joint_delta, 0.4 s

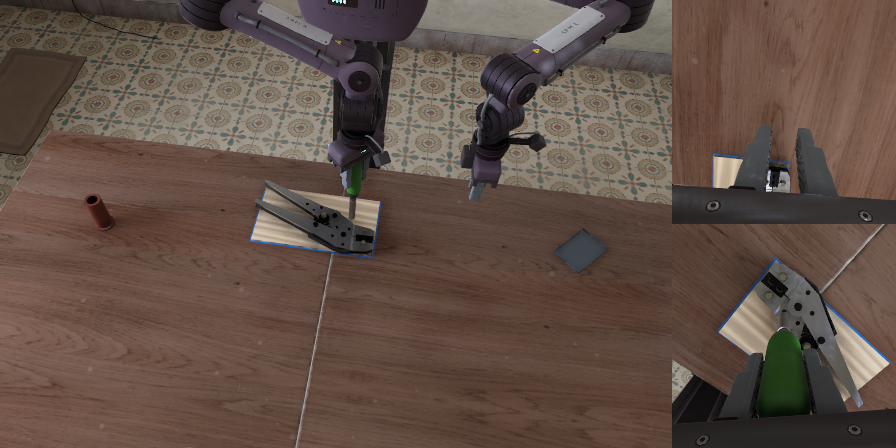R joints 102 5 -110 96 -70 10 136, 416 37 232, -1 -1 -100, 71 -71 0, 31. L joints 105 63 -110 113 -81 3 51, 429 290 256, 0 0 -100, 100 3 0, 20. Torso joints 813. Base. Camera 1205 103 1170, -58 -8 -81, -15 99 1

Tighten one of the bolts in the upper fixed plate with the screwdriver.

R466438486440521485505469 L497498499499504497501500 T503 B500500500
